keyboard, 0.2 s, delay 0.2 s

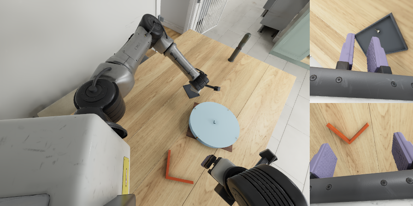R 199 415 -12, 12 98 12, 70 0 -71, 94. L 278 606 471, 33 82 47, -45 58 -68, 24. Base. Camera 689, 0 87 50, 100 0 0

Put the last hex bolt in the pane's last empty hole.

L> a1 f3 i7 e9 j5
